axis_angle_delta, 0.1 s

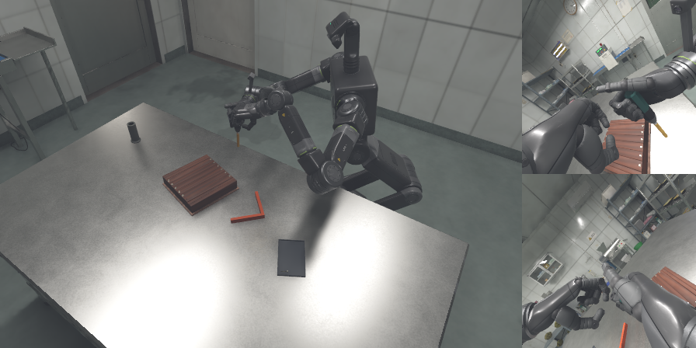R 485 273 285, -34 94 -5, 94 34 0, 0, tips 66 95 80, 22 48 73, 5 45 73, -12 44 72, -29 46 73. L 491 297 275, 30 -7 -95, -93 20 -31, 5, tips 18 -32 106, 18 -62 108, 6 -43 74, -10 -41 66, -21 -39 59. Base. Camera 334 1399 1059, 5 -73 -68, -100 -7 1

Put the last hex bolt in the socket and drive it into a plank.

right position: -0.1 0.0 0.5; rotation: -0.93 -0.37 0.02 0.3; thumb: -0.2 0.0 0.1; index: 0.0 0.0 -0.2; middle: 0.0 0.0 -0.3; ring: 0.0 0.0 -0.3; little: 0.0 0.0 -0.1
left position: -0.1 0.0 0.5; gripper: 0.5; index: 0.0 0.0 0.0; middle: -0.1 0.0 0.0; ring: 0.0 0.0 -0.1; little: 0.0 0.0 0.1
base: 0.0 0.0 0.0
